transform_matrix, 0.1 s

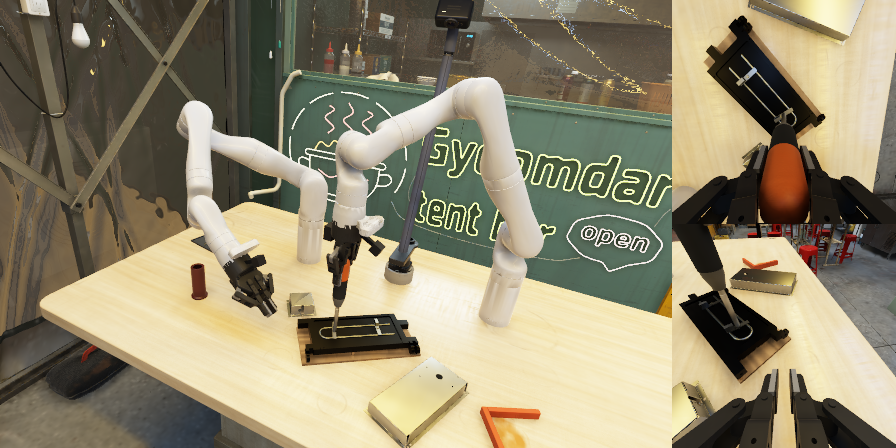R 492 -216 863, 13 79 -60, 99 -17 0, 12. L 415 -51 980, 2 -2 -100, 100 -8 2, 35. Camera 1173 251 1484, -83 -36 -42, -43 90 8
right matrix: 0.106 0.985 0.135 0.492 0.592 -0.172 0.788 -0.216 0.799 -0.004 -0.601 0.863; gripper: 0.012
left matrix: 0.078 0.997 0.016 0.415 0.997 -0.078 -0.016 -0.051 -0.015 0.017 -1.000 0.980; gripper: 0.035

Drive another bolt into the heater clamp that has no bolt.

right matrix: 0.106 0.985 0.134 0.492 0.591 -0.171 0.788 -0.216 0.800 -0.004 -0.600 0.863
left matrix: 0.082 0.997 -0.002 0.411 0.997 -0.082 -0.002 -0.050 -0.003 -0.001 -1.000 0.969; gripper: 0.025
